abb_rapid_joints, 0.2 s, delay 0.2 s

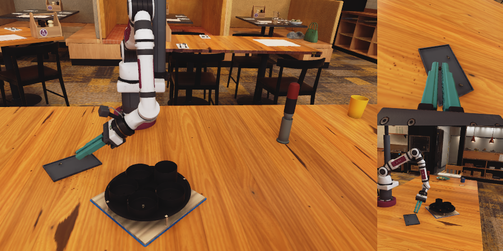R joints -9 50 116 -91 70 -49, 340 -145 56, 0 -82 -57, -97 -13 20, 6. Camera 1101 59 519, -89 13 -44, 13 99 4
MoveAbsJ [-9.3,50.5,115.6,-91.3,69.9,-48.8], vmax, fine, tool0;
g_MoveTo 6.0;

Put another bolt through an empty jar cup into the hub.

MoveAbsJ [-5.7,42.5,104.6,-65.5,59.1,-90.1], vmax, fine, tool0;
g_MoveTo 0.0;
